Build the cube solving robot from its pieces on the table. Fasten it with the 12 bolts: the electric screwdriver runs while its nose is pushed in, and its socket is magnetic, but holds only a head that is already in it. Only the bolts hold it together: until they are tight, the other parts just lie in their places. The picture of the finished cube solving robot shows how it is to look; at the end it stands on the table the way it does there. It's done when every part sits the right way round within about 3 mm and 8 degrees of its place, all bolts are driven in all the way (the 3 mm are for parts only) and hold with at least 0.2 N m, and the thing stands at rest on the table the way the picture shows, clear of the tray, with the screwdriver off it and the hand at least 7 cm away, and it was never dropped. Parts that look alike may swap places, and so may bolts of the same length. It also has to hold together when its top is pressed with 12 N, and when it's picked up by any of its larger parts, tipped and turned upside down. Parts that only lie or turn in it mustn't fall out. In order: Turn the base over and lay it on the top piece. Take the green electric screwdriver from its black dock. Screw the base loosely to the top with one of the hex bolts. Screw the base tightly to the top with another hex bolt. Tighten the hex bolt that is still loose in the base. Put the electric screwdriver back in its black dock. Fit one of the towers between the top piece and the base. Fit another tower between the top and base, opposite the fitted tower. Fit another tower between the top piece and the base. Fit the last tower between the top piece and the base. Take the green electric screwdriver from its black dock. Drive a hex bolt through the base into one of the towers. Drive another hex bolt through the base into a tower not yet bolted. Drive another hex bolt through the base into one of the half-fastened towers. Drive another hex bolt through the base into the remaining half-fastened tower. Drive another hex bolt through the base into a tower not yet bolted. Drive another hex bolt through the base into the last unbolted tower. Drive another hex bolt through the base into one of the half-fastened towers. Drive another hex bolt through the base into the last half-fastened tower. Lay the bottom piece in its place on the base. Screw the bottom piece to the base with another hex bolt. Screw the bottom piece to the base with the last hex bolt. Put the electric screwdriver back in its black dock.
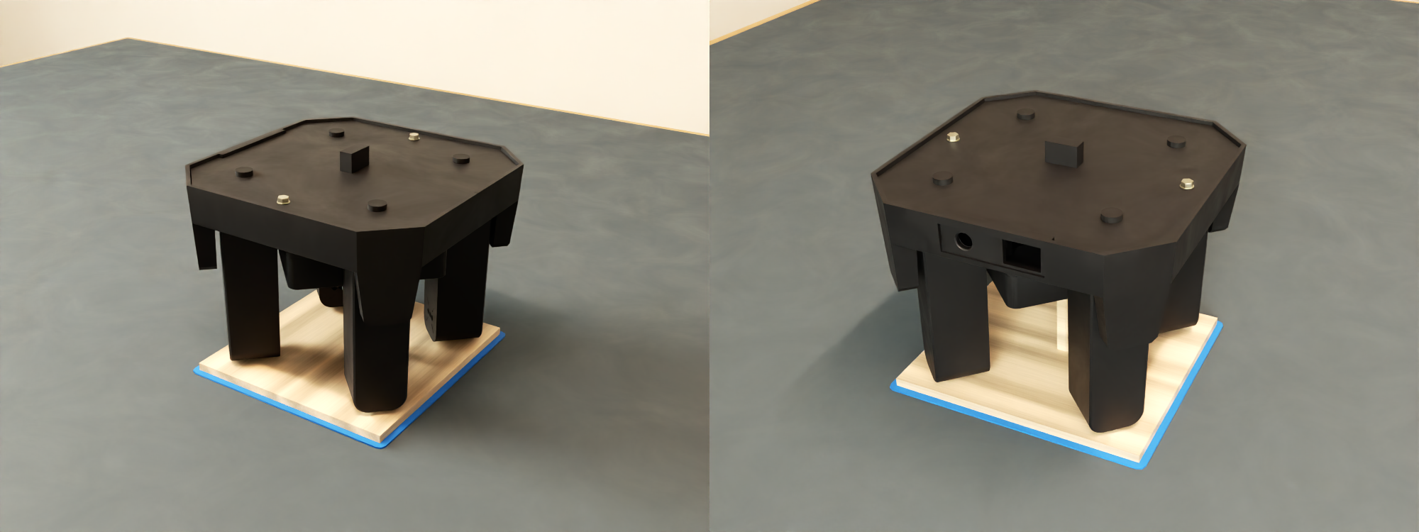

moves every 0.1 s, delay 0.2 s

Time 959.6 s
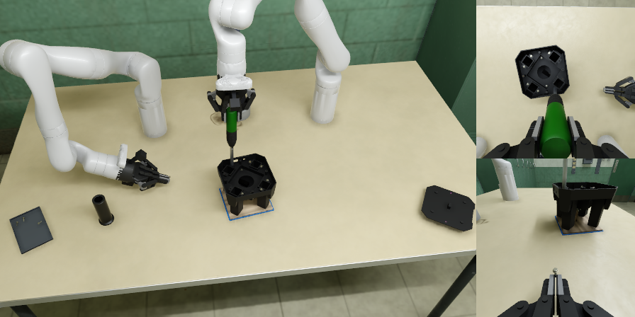C547 R439769476588547510511500401002e363654478 L495701476499600499401499488031e530621548

L500504500
hold
L500504501
hold
L500504500
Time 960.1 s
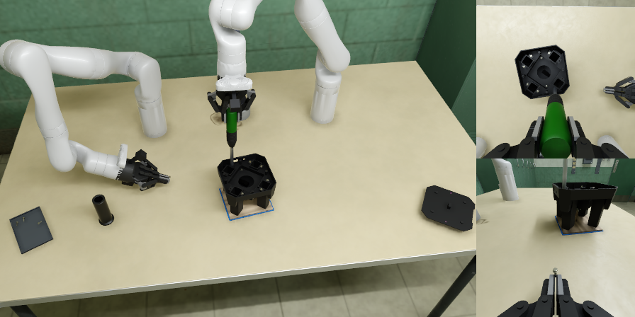C547 R439769476588547510511500401002e363654478 L495701476499600499401498488031e530621548

hold
hold
hold
L500504501
hold
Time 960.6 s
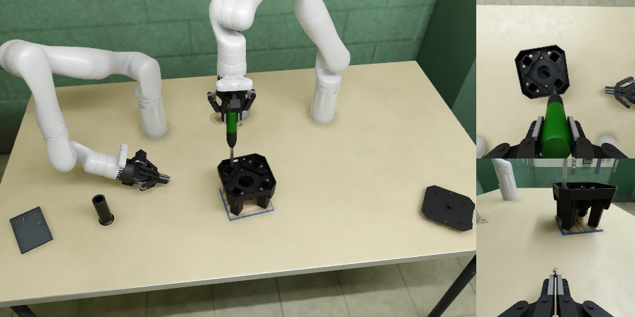C547 R439769476588547510511500401002e363654478 L495702476499600499401498488031e530621548

hold
L499503500
L500502500
L500501500
L500500500
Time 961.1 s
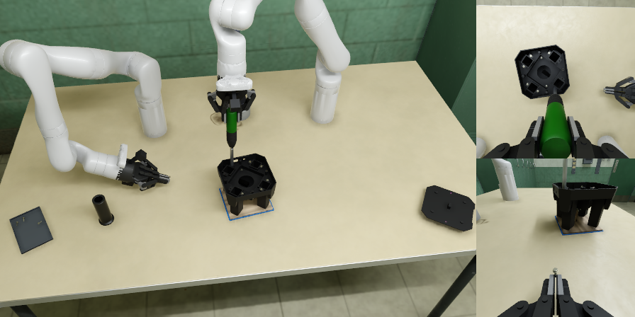C547 R439769476588547510511500401002e363654478 L495702476499600498401498488031e530621548

L500500500
hold
hold
hold
hold
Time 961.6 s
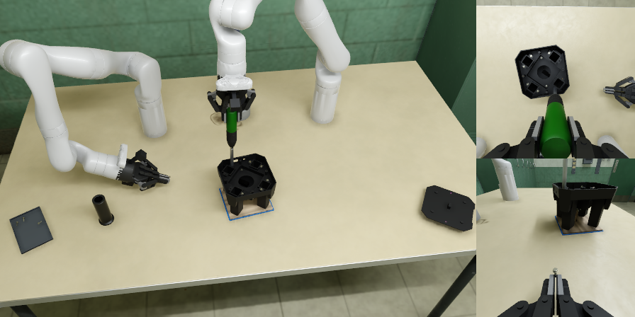C547 R439769476588547510511500401002e363654478 L495701476499600498401498488031e530621548

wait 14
L500501500
L500503500
L500504500
L500505500
L500505500
L500505500
hold
hold
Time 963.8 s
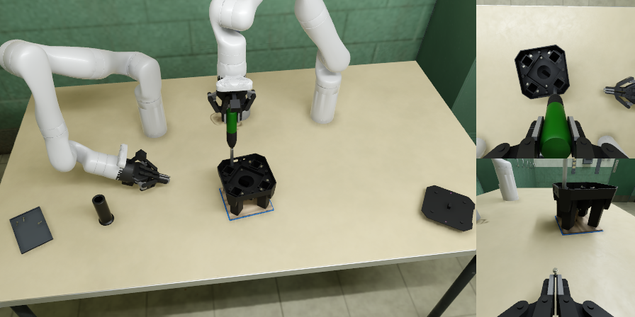C547 R439769476588547510511500401002e363654478 L495702476498600499401498488031e530621548

L500504500
hold
L500504500
hold
hold
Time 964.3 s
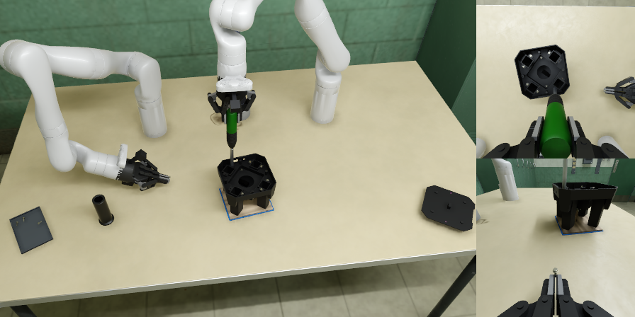C547 R439769476588547510511500401002e363654478 L495702476498600499401498488031e530621548

L499504500
hold
hold
L500504500
hold
